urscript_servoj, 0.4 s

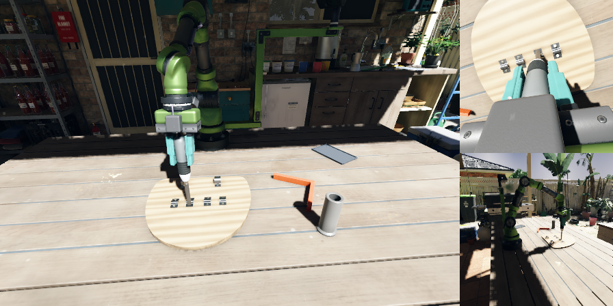R joints 7 18 -1 100 -15 61 -17, 441 -62 165, 17 -2 -99, -13 -99 -1, 32. Camera 906 29 422, -88 5 -47, 7 100 -2
servoj([0.1299, 0.3153, -0.0160, 1.7484, -0.2696, 1.0651, -0.3037])
rq_move(169)

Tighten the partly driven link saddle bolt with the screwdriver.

servoj([0.1244, 0.3217, -0.0170, 1.7538, -0.2735, 1.0548, -0.2922])
rq_move(254)
